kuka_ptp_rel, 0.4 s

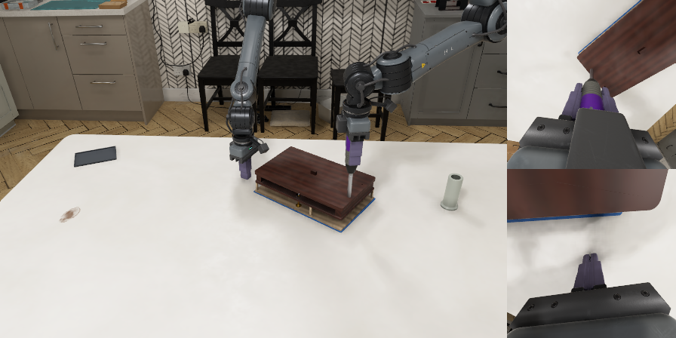R joints -19 12 -16 65 -8 -43 116, 181 -247 13, 0 0 -100, 100 -3 0, 2. L joints -19 19 -30 106 -30 -79 7, 223 124 210, 0 0 -100, -83 -55 0, 35. Torso joints 747. Base. Camera 1175 450 812, -70 -47 -54, -53 85 -5

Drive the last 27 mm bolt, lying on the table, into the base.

R: PTP_REL {A1 -0.27, A2 0.12, A3 0.17, A4 0.64, A5 -0.15, A6 -0.36, A7 0.04}
R: GRIP(0.4)
L: PTP_REL {A1 0.03, A2 0.01, A3 -0.06, A4 -0.02, A5 0.00, A6 0.02, A7 0.05}
L: GRIP(25.0)
